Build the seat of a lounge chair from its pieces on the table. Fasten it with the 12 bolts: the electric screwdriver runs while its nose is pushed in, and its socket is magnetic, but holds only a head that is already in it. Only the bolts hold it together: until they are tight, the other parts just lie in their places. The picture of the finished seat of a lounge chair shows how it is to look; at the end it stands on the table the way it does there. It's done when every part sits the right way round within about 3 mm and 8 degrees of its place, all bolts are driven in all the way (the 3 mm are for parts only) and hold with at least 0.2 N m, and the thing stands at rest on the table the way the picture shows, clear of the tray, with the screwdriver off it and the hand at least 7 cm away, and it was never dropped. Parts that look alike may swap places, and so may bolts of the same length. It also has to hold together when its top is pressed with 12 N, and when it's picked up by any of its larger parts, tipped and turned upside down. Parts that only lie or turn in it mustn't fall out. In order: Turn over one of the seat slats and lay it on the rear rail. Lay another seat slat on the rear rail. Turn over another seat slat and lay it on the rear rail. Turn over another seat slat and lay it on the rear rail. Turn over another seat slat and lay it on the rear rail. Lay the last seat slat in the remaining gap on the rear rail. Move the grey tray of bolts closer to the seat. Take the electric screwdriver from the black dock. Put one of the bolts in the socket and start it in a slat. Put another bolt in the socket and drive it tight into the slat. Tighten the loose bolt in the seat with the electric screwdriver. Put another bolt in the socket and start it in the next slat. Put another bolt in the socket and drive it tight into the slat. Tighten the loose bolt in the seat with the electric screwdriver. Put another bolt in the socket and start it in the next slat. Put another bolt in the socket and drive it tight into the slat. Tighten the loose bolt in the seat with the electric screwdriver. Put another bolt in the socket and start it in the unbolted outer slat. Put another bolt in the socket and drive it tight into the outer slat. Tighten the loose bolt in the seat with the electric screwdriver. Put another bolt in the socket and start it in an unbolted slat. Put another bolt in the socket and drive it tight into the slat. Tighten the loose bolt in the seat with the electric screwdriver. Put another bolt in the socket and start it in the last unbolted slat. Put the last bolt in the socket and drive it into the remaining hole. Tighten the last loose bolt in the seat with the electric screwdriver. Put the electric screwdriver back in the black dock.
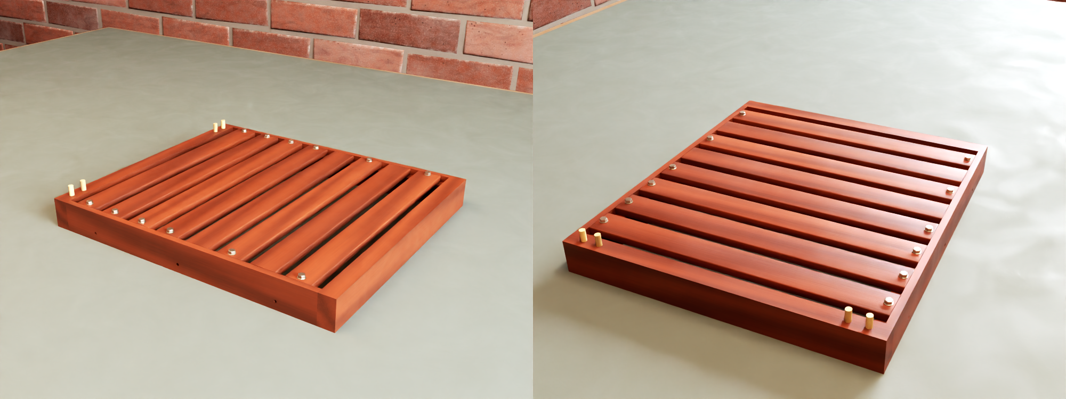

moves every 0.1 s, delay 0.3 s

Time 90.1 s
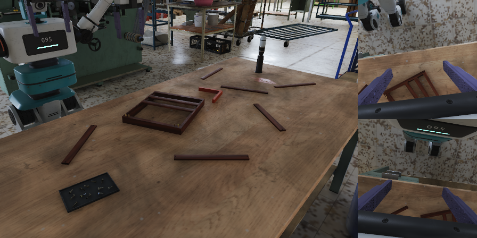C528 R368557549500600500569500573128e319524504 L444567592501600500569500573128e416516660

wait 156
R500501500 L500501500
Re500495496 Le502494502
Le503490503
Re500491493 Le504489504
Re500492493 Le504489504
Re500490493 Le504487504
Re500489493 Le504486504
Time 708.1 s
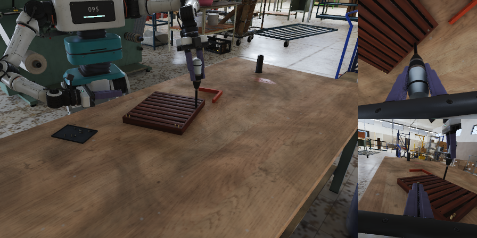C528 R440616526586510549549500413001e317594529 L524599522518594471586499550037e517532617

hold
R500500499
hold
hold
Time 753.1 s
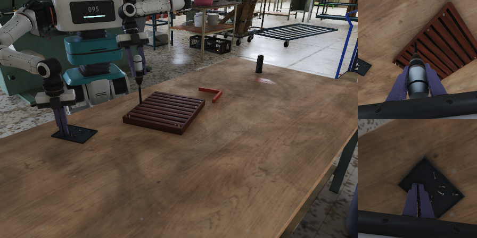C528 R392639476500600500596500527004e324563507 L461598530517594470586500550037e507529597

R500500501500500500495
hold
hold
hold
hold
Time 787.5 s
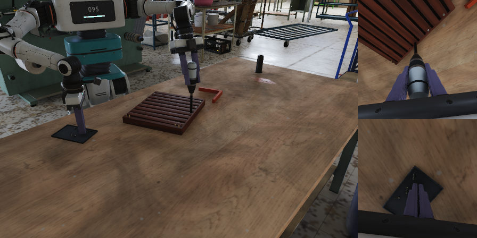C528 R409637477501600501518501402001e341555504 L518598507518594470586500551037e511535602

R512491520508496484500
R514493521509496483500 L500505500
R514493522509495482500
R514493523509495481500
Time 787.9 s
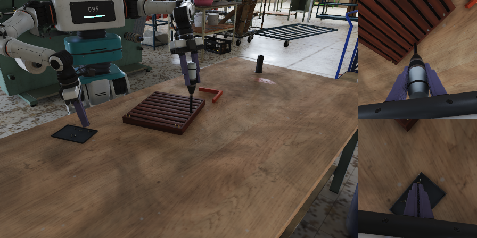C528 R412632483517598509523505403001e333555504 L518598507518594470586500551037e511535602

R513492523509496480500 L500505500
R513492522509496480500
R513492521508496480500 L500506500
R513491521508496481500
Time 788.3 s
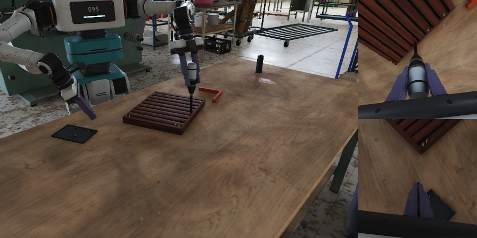C528 R418629493541588523532510406001e323559506 L518598507518594470586500551037e511535602

R512491521507497481500
R512491521507497480500
R512490522507497480500
R512490521507498480500
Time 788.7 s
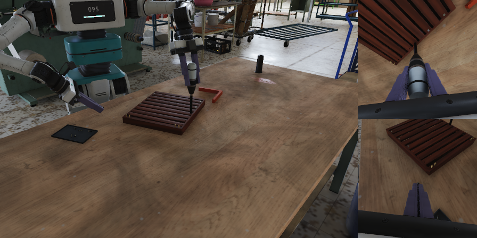C528 R423625502563569536540511409001e315566511 L518599507518594470586500551037e511535602

R511489521507498480500
R511490520506498480500 L500506500
R511490520506498481500
R513492519505499484500
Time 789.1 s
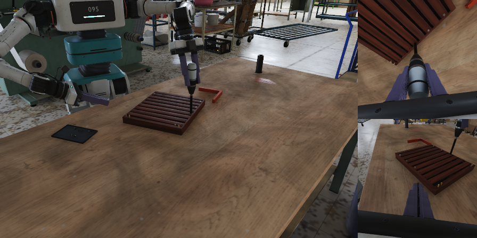C528 R428621511577547544546508411001e311575516 L518599507518594470586500551037e511535602

R515495517504500487500e508517511
R515497514503500491500
R514499512502500495500
R511500508
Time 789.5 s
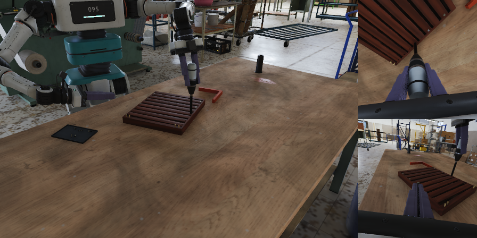C528 R433617520585520549549502413001e312586523 L518599507518594470586500551037e511535602

R507501505
R504501502
hold
hold
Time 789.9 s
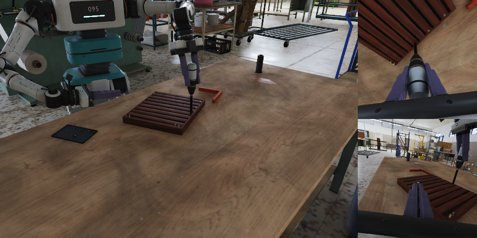C528 R439616525587510549549500413001e316590526 L518599507518594470586500551037e511535602

hold
hold
hold
hold
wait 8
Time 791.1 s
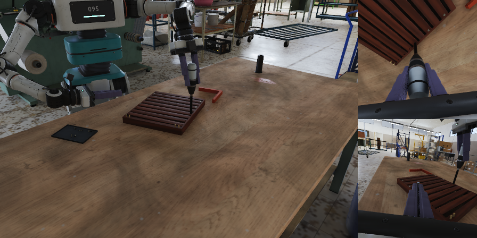C528 R440616525586510549549500413001e316590526 L518599507518594470586500551037e511535602

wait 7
L500504500
L500503500
L499502501500500499500
L496500501499500498500
L493500503498501495500
L489499504497501492500
L486501506495500488500
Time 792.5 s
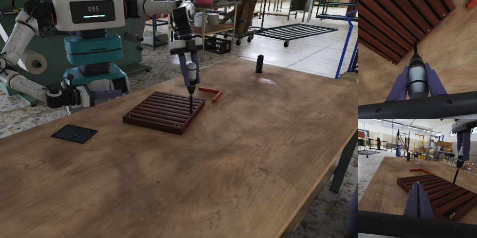C528 R440616525586510549549500413001e316590526 L518599507519593470586499551037e511535602

L483502508495500486500
L483503508495500485500e499495499
L484503507495500486500
L487501506496500489500
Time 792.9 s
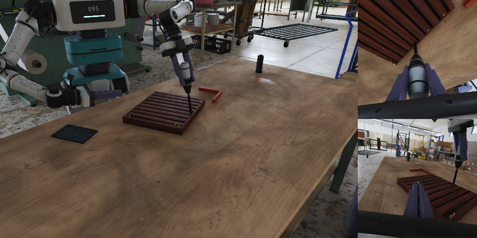C528 R440616525586510549549501413001e316590526 L512598509533587464585488551037e512533604

L489497504498500492500
L491492504499500495500
L491487503
L487481504500500502500
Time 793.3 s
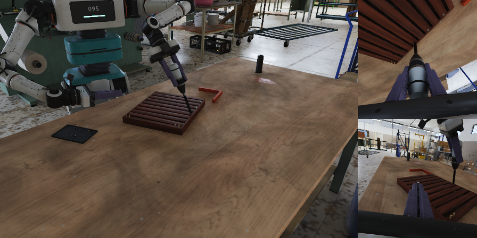C528 R440616525586510549549501413001e316590526 L506599512549576458582476552037e511533603

L482477506501500505500
L475476510503500507500
L468478512504500509500
L462483514504500510500
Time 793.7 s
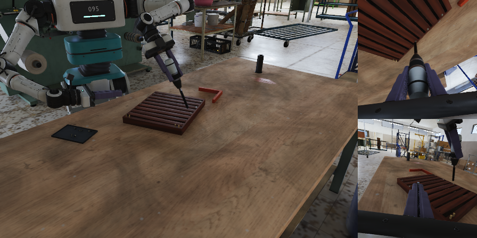C528 R440616525586510549549501413001e316590526 L501593514550576458582476552037e511530602

L458490516504500511500
L457499517505500512500
L457507517505500513500
L462514515505500511500
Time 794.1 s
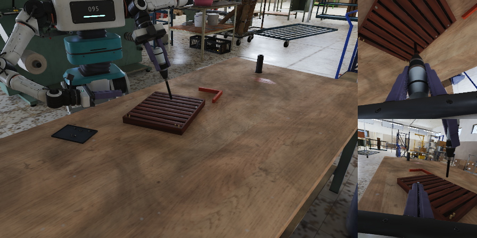C528 R440616525586510549549501413001e316590526 L488586518540583462584483551037e509525602

L468517513504500509500
L476518510503500507500
L483516507502500505500
L491511503501500503500
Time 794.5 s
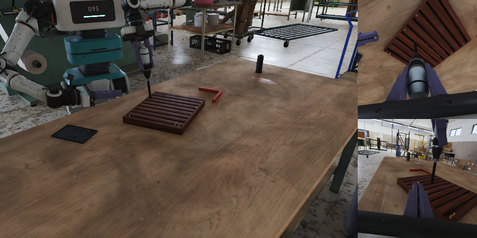C528 R440616525586510549549501413001e316590526 L470588525525591468586494550037e508526599

L496506501
hold
hold
hold
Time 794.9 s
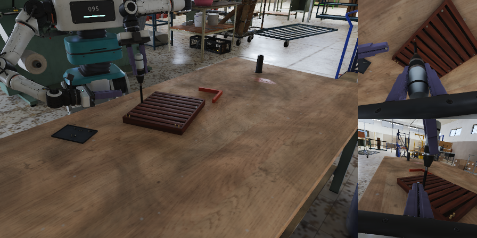C528 R440616525586510549549501413001e316590526 L463595528518594471586500550037e508530597

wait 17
L499499501
L498499502
L497499504
L497499505e500496501
L497499504
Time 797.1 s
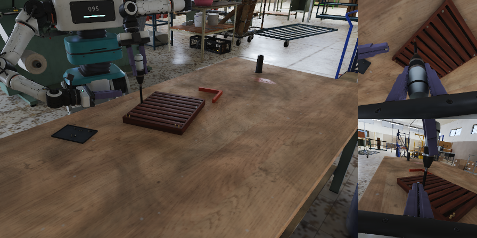C528 R440616525586510549549501413001e316590526 L462596528517594471586500551037e508530597

hold
L499500501
hold
L500500501
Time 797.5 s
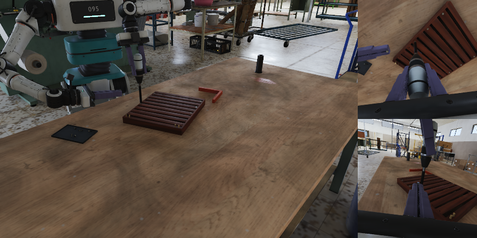C528 R440616525586510549549501413001e316590526 L461596530517594471586500551037e508529597

L500501500
L500502500
L500502500
L500502500
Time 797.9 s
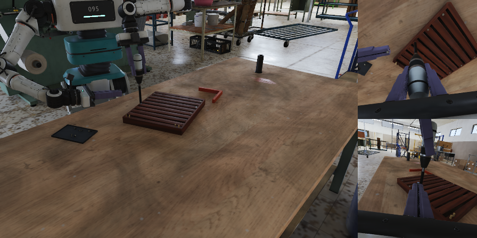C528 R440616525586510549549501413001e316590526 L461596530517594471586500550037e508530597

L500502500
L500502500
L500503501
L500504501
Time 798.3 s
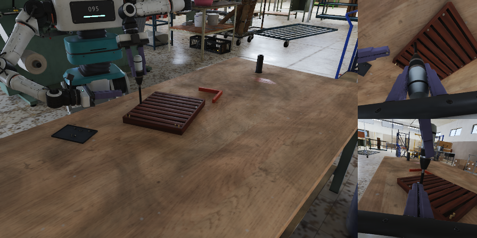C528 R440616525586510549549501413001e316590526 L461598530517594471586500551037e508530597

L500504500
L500503500
L500501500
L500500500
